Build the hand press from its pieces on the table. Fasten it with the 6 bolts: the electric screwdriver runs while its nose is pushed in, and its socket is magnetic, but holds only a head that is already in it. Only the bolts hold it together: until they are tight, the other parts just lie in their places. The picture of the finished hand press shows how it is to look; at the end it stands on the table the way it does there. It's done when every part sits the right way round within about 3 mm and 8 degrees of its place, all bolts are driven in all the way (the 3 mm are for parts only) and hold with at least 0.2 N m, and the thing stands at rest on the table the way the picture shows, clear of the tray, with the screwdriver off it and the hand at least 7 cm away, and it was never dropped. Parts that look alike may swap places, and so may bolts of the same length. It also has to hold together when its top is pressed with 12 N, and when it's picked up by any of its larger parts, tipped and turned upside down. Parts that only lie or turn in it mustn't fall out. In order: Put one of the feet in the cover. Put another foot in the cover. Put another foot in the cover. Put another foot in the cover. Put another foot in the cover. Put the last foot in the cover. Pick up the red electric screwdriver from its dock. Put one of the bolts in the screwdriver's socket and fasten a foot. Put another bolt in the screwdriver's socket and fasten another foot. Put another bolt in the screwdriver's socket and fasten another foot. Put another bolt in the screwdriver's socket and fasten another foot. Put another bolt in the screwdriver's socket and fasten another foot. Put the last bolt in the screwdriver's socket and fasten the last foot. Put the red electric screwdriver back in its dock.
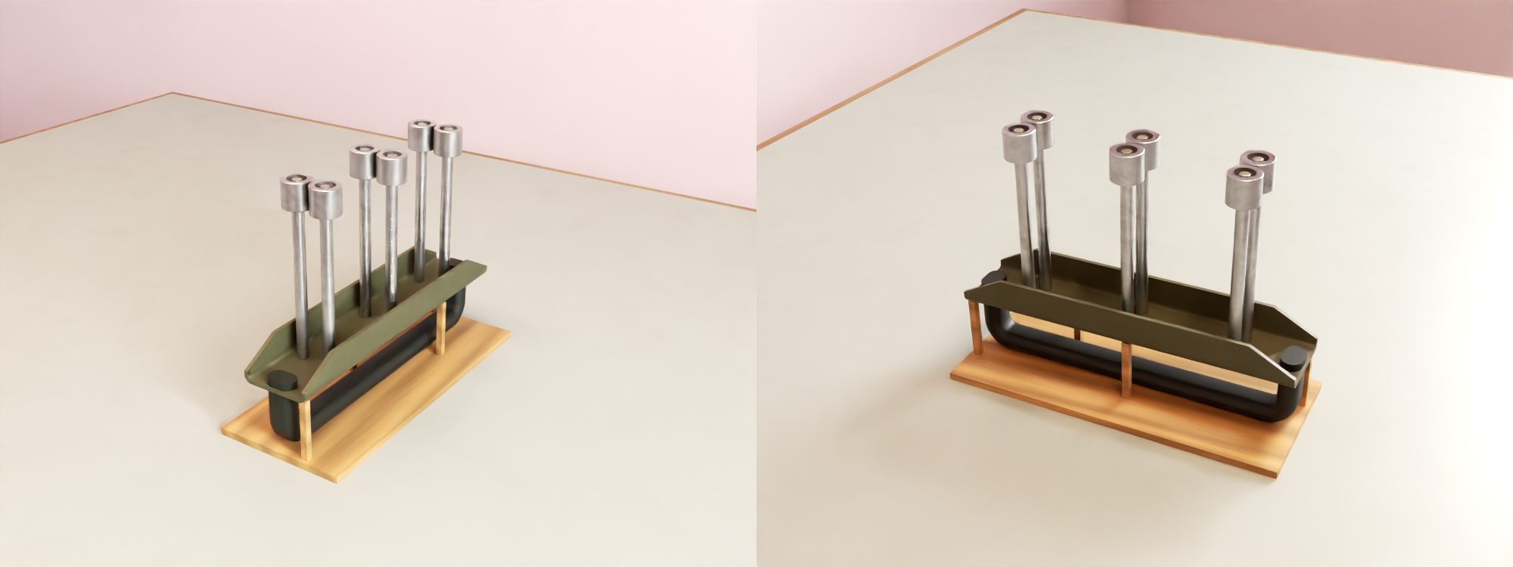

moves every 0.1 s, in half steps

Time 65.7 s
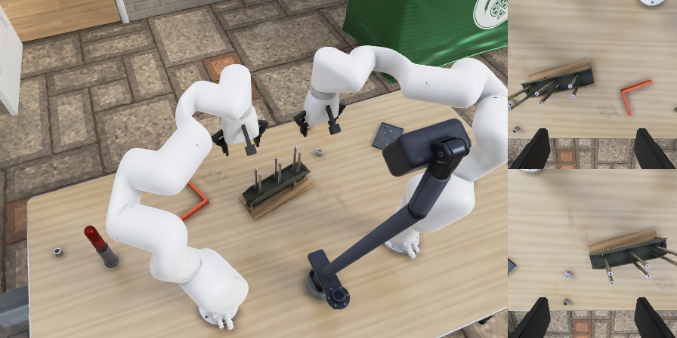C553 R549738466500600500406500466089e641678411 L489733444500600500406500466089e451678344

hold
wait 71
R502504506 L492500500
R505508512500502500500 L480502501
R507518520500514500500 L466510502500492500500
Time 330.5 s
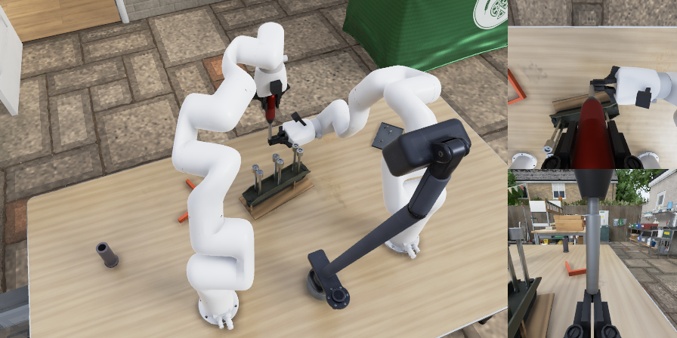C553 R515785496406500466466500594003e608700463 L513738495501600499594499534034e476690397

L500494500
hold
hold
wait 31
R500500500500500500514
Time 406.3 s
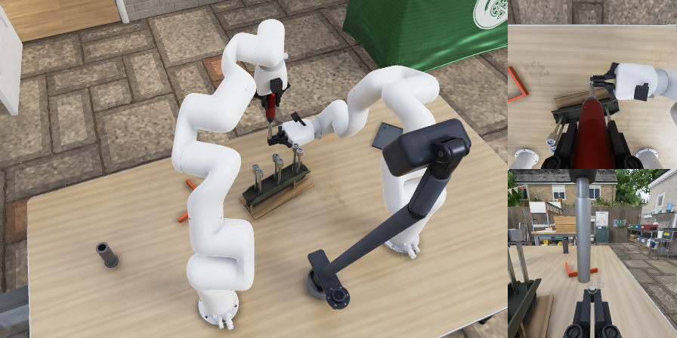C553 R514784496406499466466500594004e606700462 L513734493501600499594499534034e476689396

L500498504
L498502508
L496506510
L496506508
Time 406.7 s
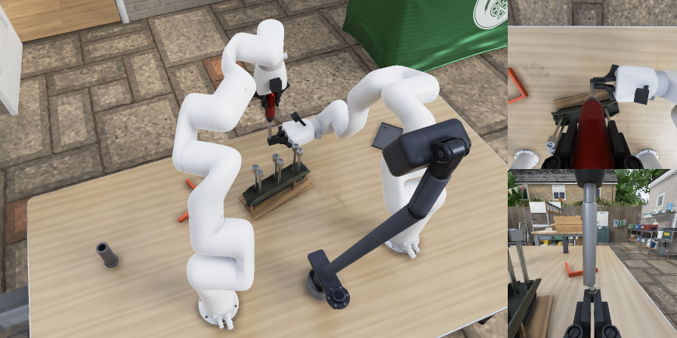C553 R514784496406499466466500594003e606700462 L513736495501600499594500534034e476690397

L498506506
L500508502
L502506500
L502500500
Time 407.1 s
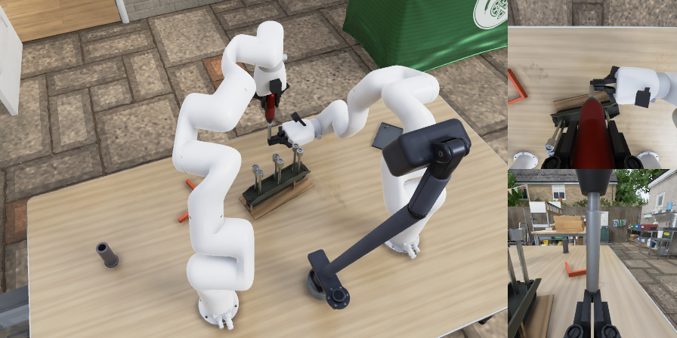C553 R514785496406499466466500594003e606700462 L513737495501600499594500534034e476691397

L502498502
L498498502
L496498500
hold
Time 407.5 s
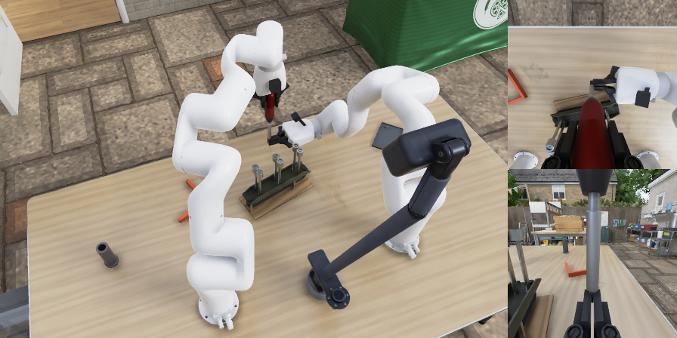C553 R514785496406499466466500594003e606700462 L512737495501600499594499534034e476691398

L498498498
L500498496
L502498496
L504500498
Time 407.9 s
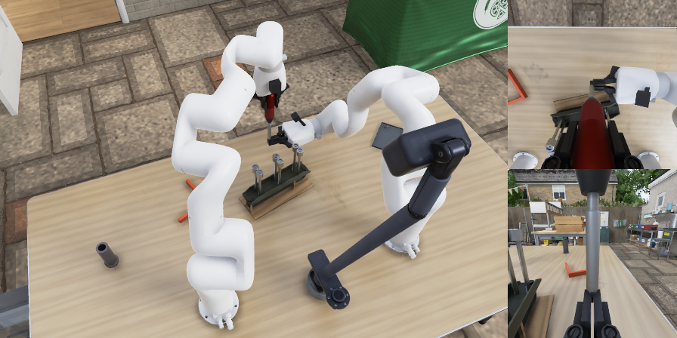C553 R514784496406499466466500594003e606700462 L512737495501600500594499534034e476690397

L502500500
L500500502
L500504502
L500508500
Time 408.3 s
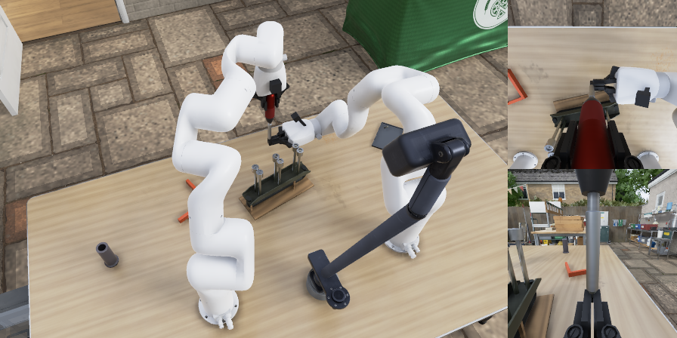C553 R514785496406500466466500594003e606700462 L513737495501600499594499534034e476690397

L500512500
L498514500
L498514500
hold
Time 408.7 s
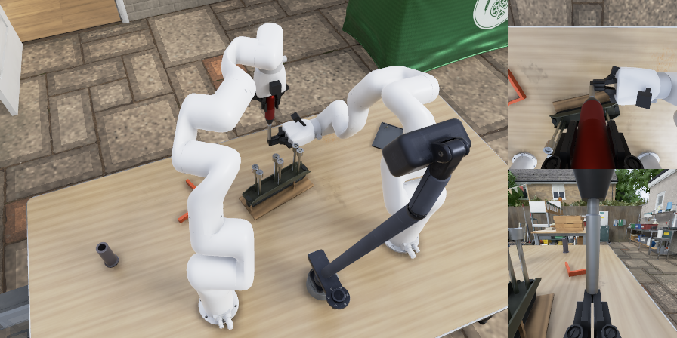C553 R514785496406500467467501594003e606700462 L513739495501600500594499534034e476690397

L500500500
L500492500
hold
hold
L500500500
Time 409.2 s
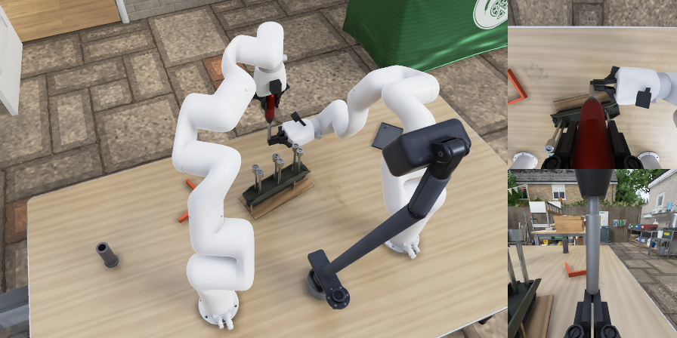C553 R514784496406499466466500594002e606700462 L512738495501600499594500534034e476690397

hold
hold
hold
hold
hold
hold
hold
hold
hold
hold
hold
hold
hold
L500498500
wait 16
R500500500500500500510
hold
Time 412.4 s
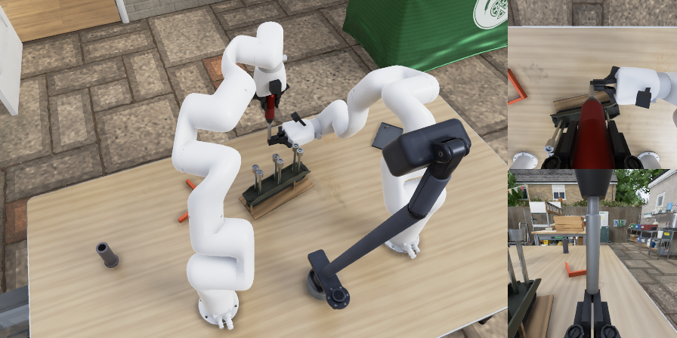C553 R514784496406499466466500594002e606700462 L512738495501600499594499534034e476690397

hold
hold
R502500500
R512502503
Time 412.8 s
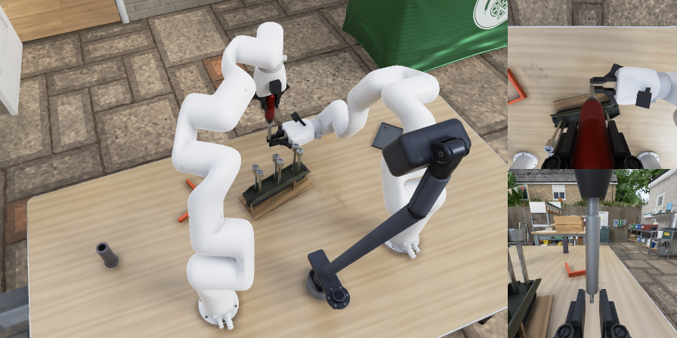C553 R514784496406499466466500594016e606700462 L512738495501600499594499534034e476690397

R524506509 L500496498
R533506514 L498488492
R535502510 L495476482
R542492504502498496500 L492462460
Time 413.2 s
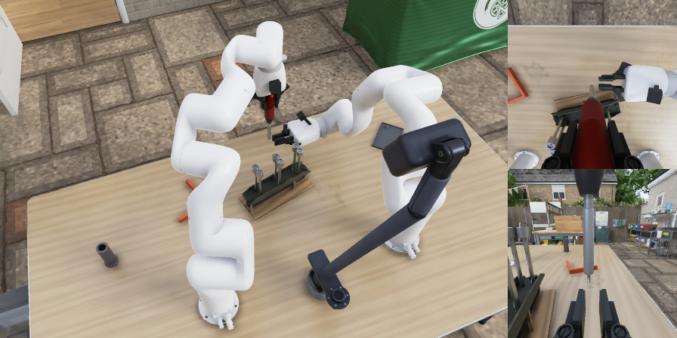C553 R520785498406499466466500594016e609700463 L512736493501600499594499534034e475689395

R552488500503500488500 L489452438
R570486497509500476500 L484446421
R588494492514498461500 L482446413
R598496497520498451500 L480450411
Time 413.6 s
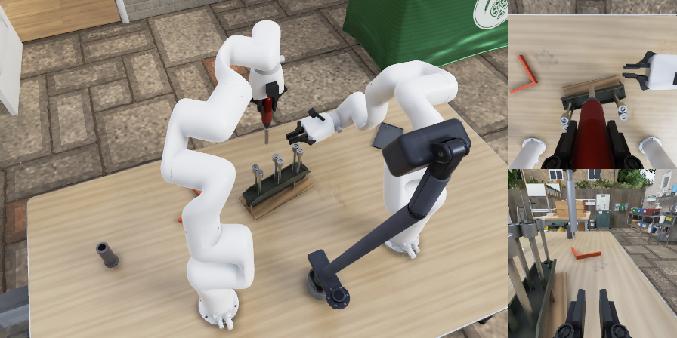C553 R535783497407518467466500594016e613690453 L509725477501600500594499534034e473680379

R600500499519500443495 L482452411
R596502503519500441500 L480456409
R588504508519500443500 L481460405
R572506509516510449505 L482474411
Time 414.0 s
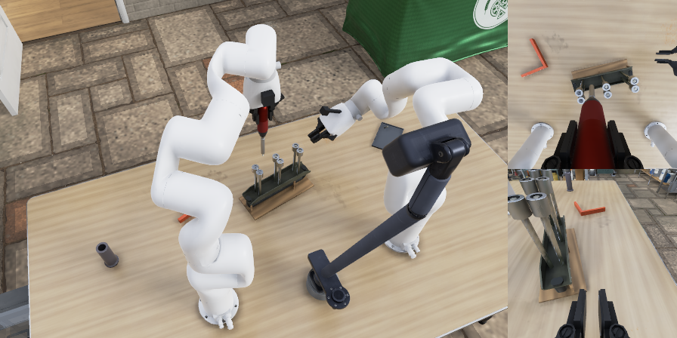C553 R556784498423557473467501594010e618680434 L505716458501600500594499534034e473676360

R563504511514526453500 L482490419
R563506515510544451500 L488504451
R571508517505558446500 L495516474
R573506519501566446500 L498512492
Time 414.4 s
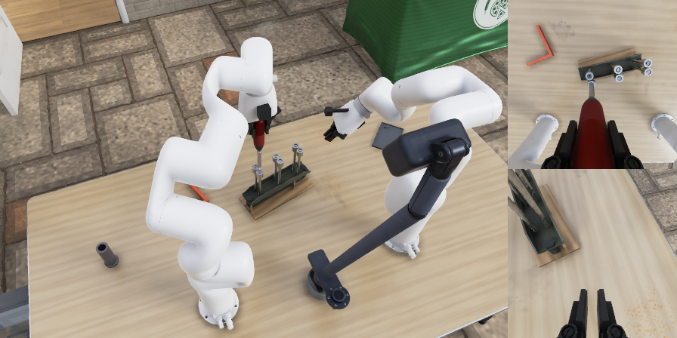C553 R571785501444583497497502600011e621676417 L503717445501600499594499534034e473676347

R569506517496570450500 L500502498
R565506519490572452500
R563506519484572457500
R563508521478576461500
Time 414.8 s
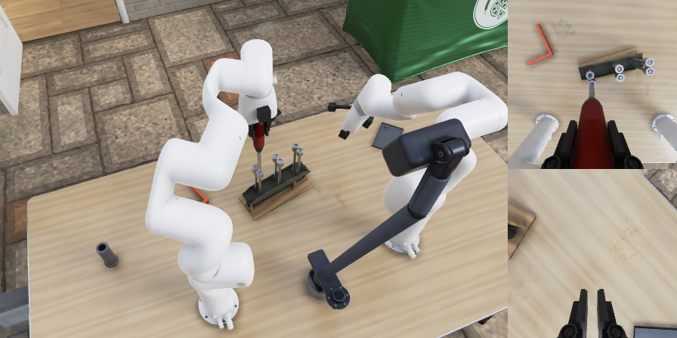C553 R585787505478597510548502588011e622676410 L503717445501600499594499534034e473676346

R565508523474580465500
R561508523473580471500
R561508525469582477500
R559510525467580484500
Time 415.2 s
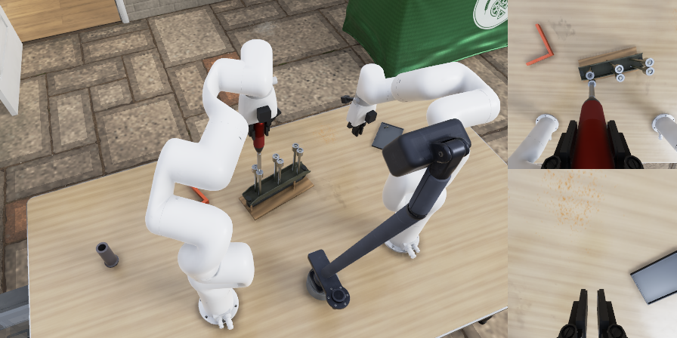C553 R597788509500600497586501551011e620677422 L503717445501600499594499534034e473676346

R557510527467584490500
R557512529474586495500
R558514533484586499500
R556516537492586500500
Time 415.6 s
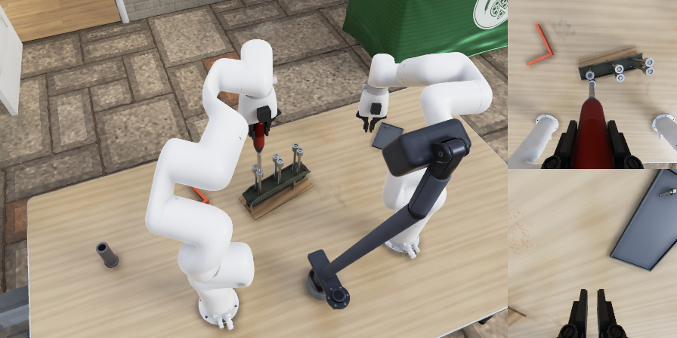C553 R610790515498597477600500491011e622681437 L503717445501600499594499534034e473676346

R556518541496588502500
R560520547500590502500
R560522549502588500500
R559524553502582500500e524516531
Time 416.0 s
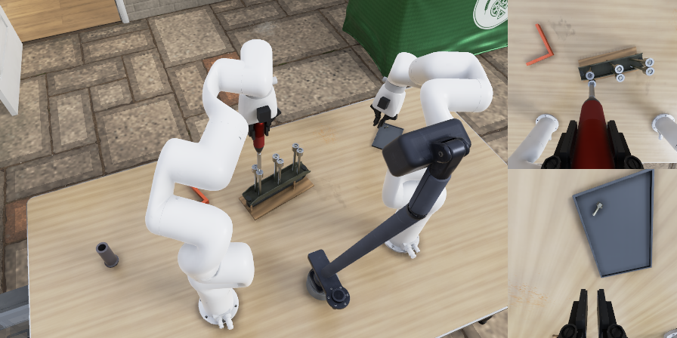C553 R624795526480597483566500425011e626684444 L503717445501600499594499534034e473676346

R557528553500574500500
R544530546500558500500
R528528533502536500500
R517528523502520500500
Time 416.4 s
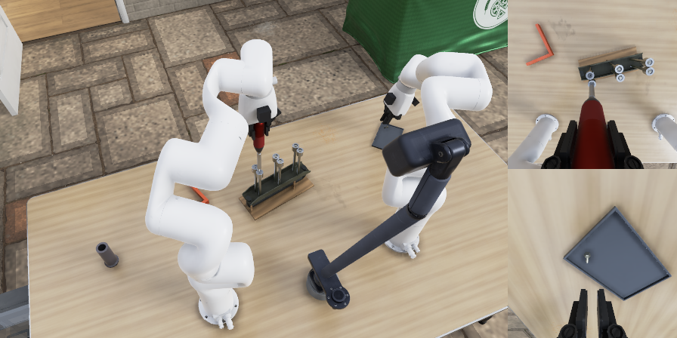C553 R634801536475596492528499404011e630688451 L503717445501600499594499534034e473676346

R513528513
R504518508
hold
hold
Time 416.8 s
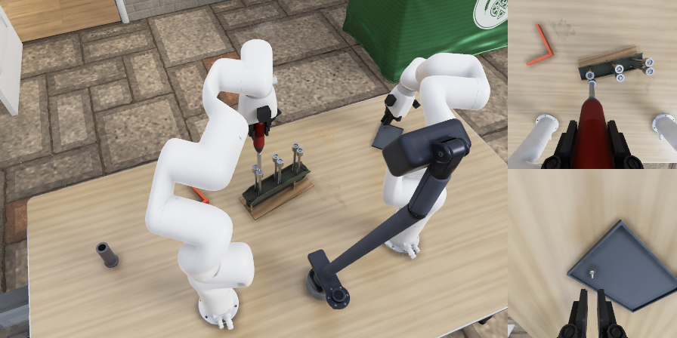C553 R635805538474596493525500403011e630690454 L503717445501600499594499534034e473676346

hold
hold
R500500500
hold
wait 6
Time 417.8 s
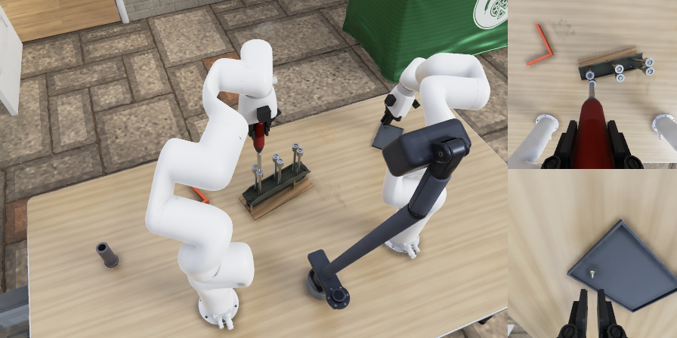C553 R635805538475596493525500403011e630690454 L503717445501600499594499534034e473676346

hold
hold
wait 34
R500500500500500500503
R500508498 L500504500
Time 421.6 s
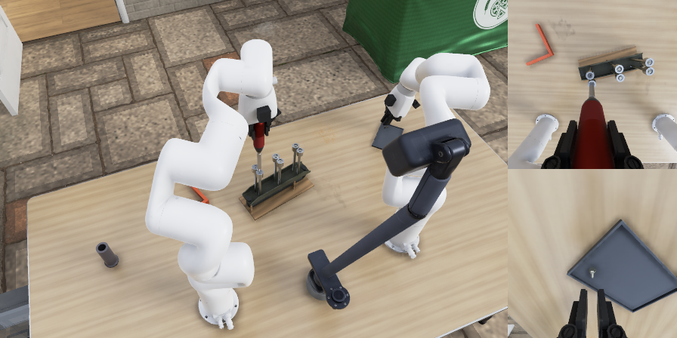C553 R635805538475596493525500403011e630690454 L503717445501600499594499534034e473676346

R500518498 L500510500
R498526496500502500495 L502510500
R498526498 L502506500
R500520500 L500504500
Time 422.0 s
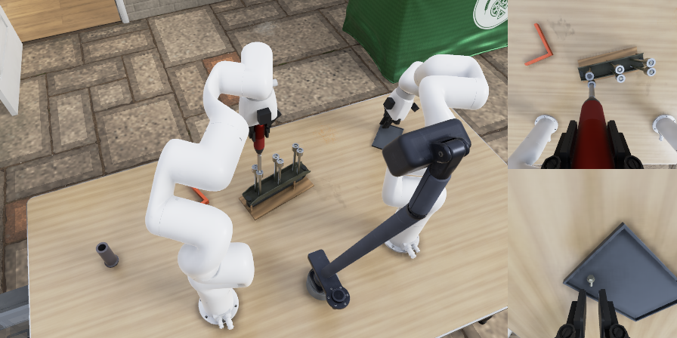C553 R635810538475597494524500403014e630691455 L503719445501600499594499534034e473676346

R500514500500500500506 L500504500
R500508500 L500504500
R500506500 L500504500
R500504500 L500502500
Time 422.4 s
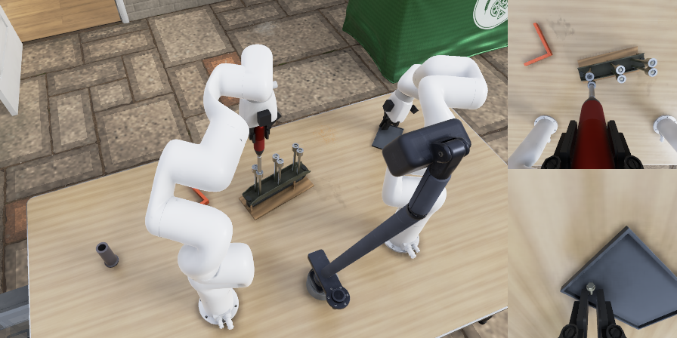C553 R635812538475597494524500403010e631692456 L503721445501600499594499534034e473676345

hold
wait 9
R500500500500500500495
R500500500500500500495
R500494500500500500495
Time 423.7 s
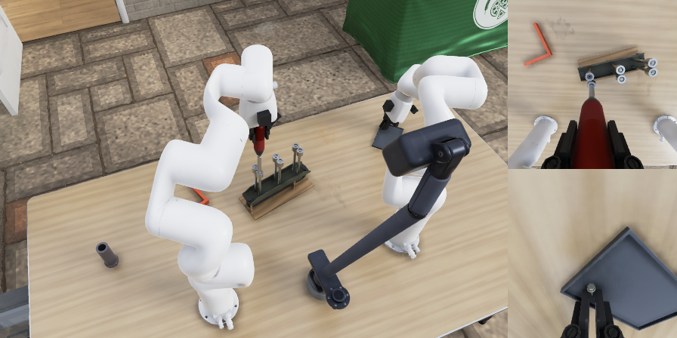C553 R635812538475597494524500403004e631692457 L503721445501600499594499534034e473676345

R500500500
hold
hold
hold
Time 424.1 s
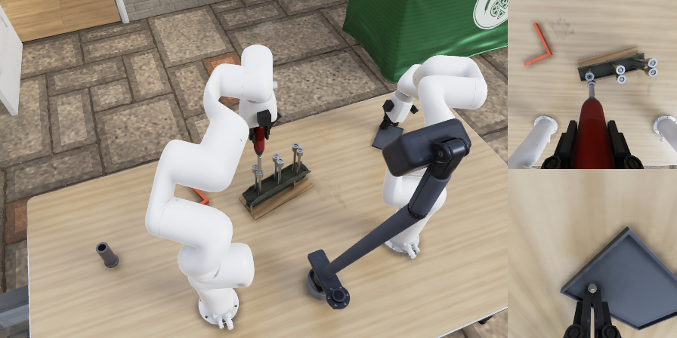C553 R635812538475597494524500403003e631692457 L503721445501600499594499534034e473676345

hold
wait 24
L500504500
L500510500
L500512500
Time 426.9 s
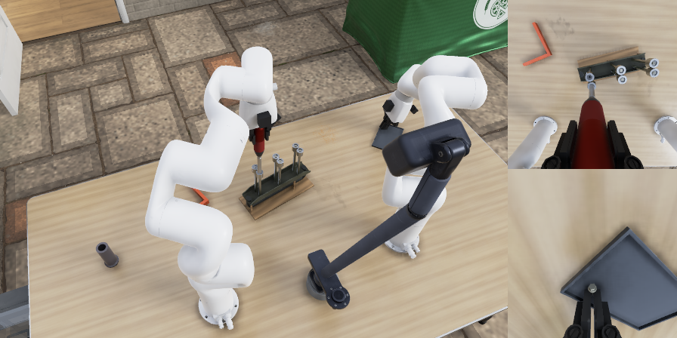C553 R635812538475597494524500403003e631692457 L503722445501600499594499534034e473676345

L500510500
L500514500
L500514500
L500512500
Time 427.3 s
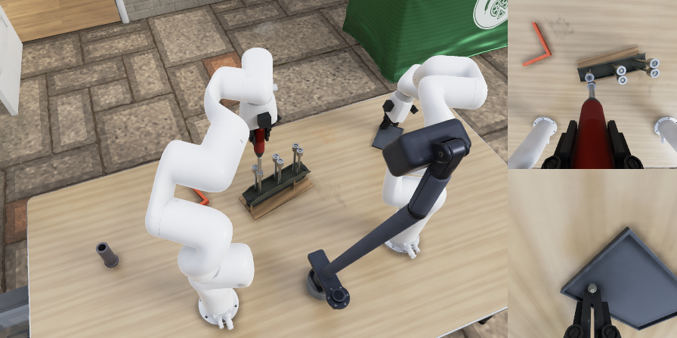C553 R635812538475597494524500403003e631692457 L503723445501600499594499534034e473676345

L500514500
L500514500
L500514500
L500514500
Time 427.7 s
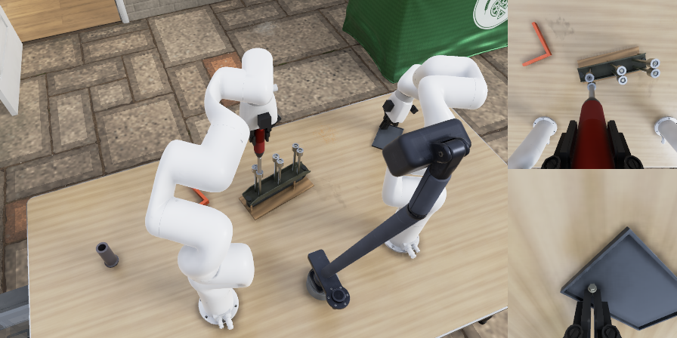C553 R635812538475597494524500403003e631692457 L503724445501600499594500534034e473676345

hold
L500516500
hold
hold
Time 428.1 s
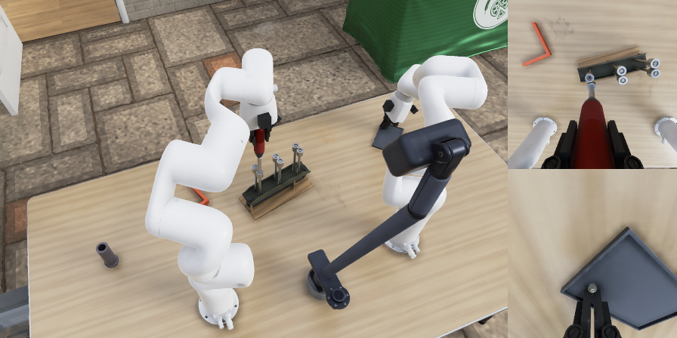C553 R635812538475597494524500403003e631692457 L503724445501600499594500534034e473676345

hold
L500516498
hold
hold
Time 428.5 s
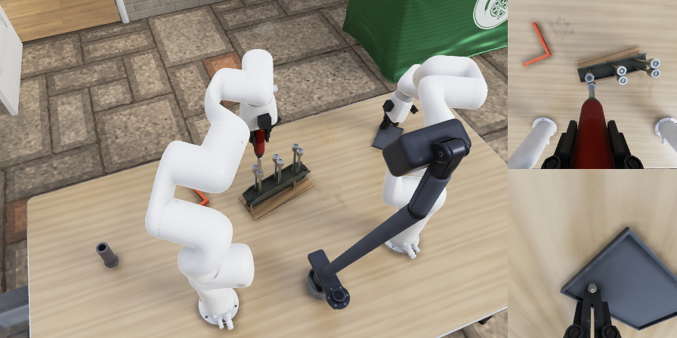C553 R635812538475597494524500403003e631692457 L503724445501600500594500534034e473676345

hold
L500516500
hold
hold
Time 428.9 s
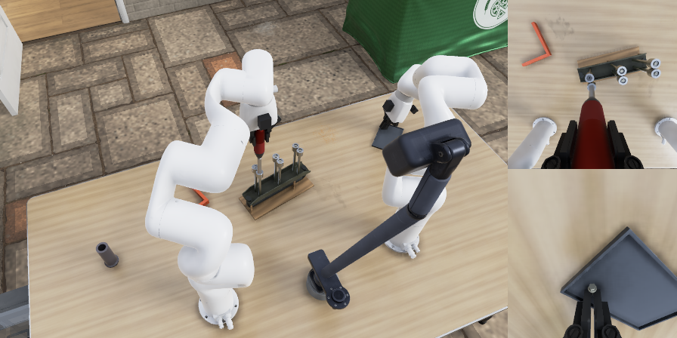C553 R635812538475597494524500403003e631692457 L503724445501600500594500534034e473676345

hold
L500516500
hold
hold
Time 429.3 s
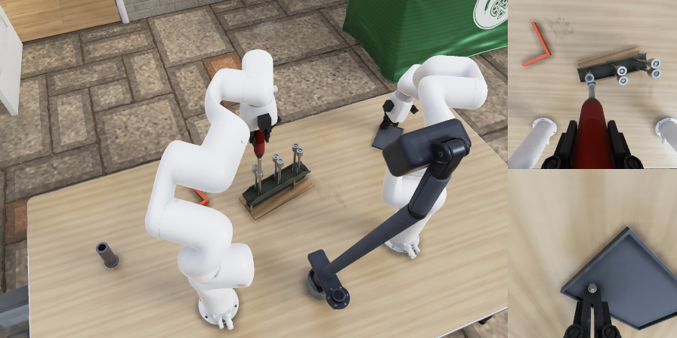C553 R635812538475597494524500403003e631692457 L503725445501600499594500534034e473676345

L500516500
hold
hold
hold
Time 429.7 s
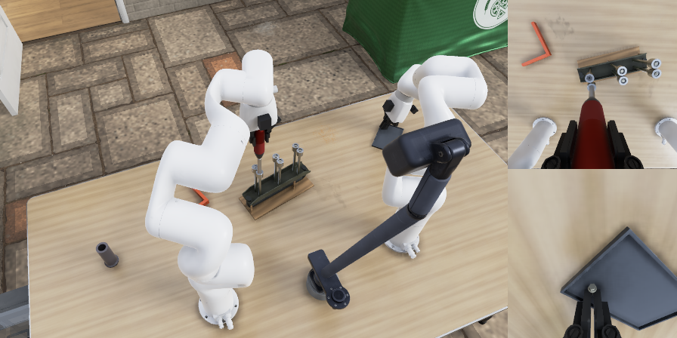C553 R635812538475597494524500403003e631692457 L503725445501600499594500534034e473676345

hold
L500516500
hold
hold
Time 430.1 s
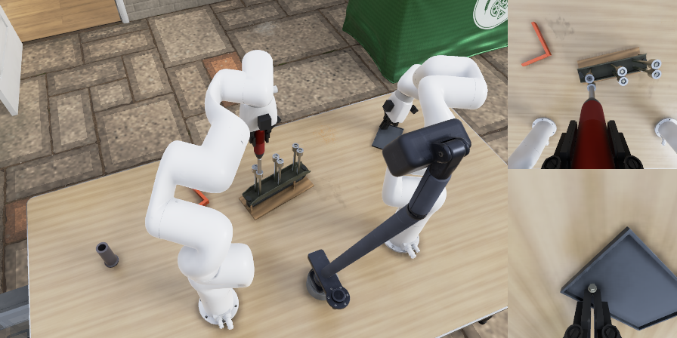C553 R635812538475597494524500403003e631692457 L503725445500600500594500535034e473676345

hold
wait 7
R500500500500500500505
hold
hold
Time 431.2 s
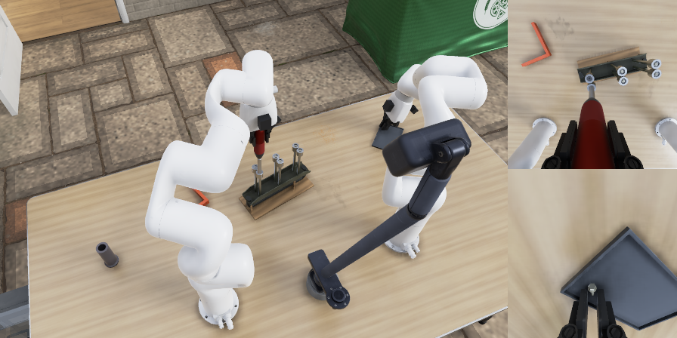C553 R635812538475597494524500403011e631692457 L503725445500600500594500534034e473676345

hold
hold
hold
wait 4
R500500500500500500489
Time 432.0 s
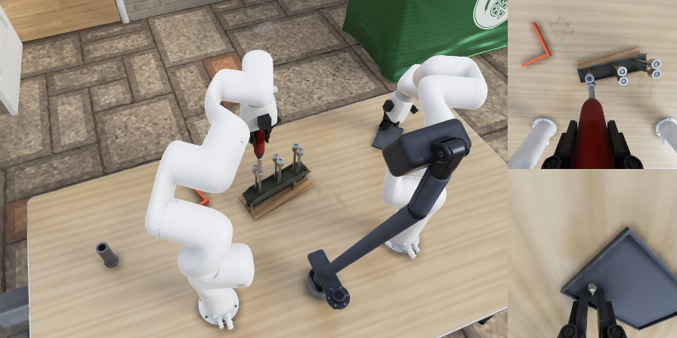C553 R635812538475597494524500403011e631692457 L503725445500600500594500534034e473676345

hold
hold
hold
hold
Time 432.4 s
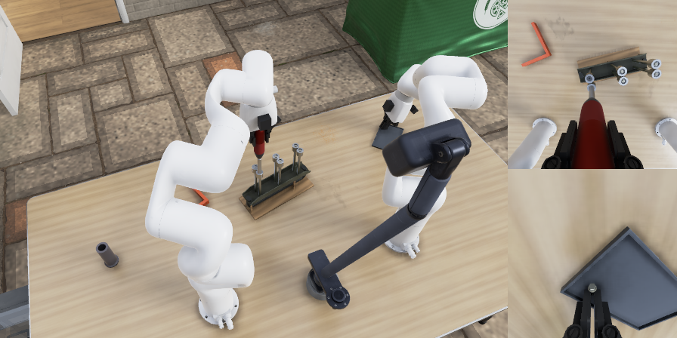C553 R635812538475597494524500403003e631692457 L503725445500600500594500534034e473676345

hold
hold
hold
hold
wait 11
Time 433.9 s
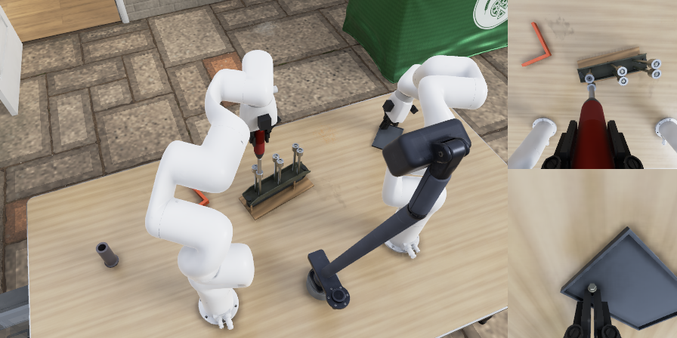C553 R635812538475597494524500403003e631692457 L503725445500600500594500534034e473676345

hold
R500492500 L500508498
R500478500 L500496498
R496466494500496500500 L500472502
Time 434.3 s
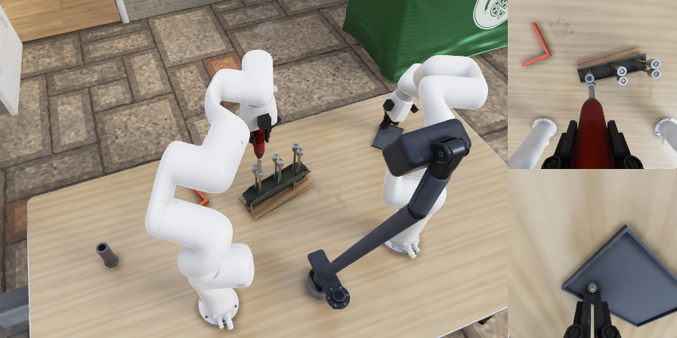C553 R635810538475597494524500403003e630692455 L503724445501600500594499534034e473676345

R489462486500492500500 L500450508
R479462473498478500500 L507436530
R468458463500460500500 L515454561
R452462452498440500500 L520484585
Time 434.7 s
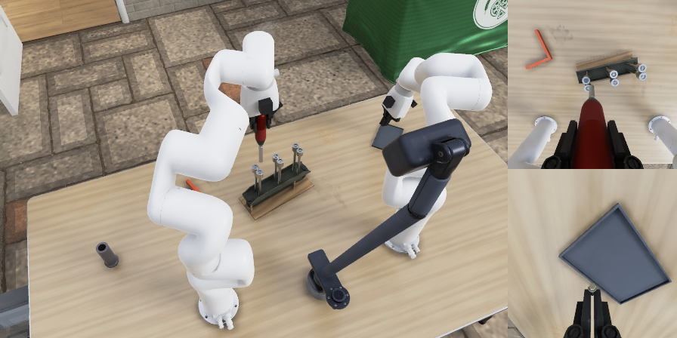C553 R631801532476597490540501408003e629687449 L504714452501600500594499534034e473676355

R441464447498424500500 L523500595
R433466445498412500500 L525514599
R435472447500410500500 L523528599
R436478453498410500500 L523534595
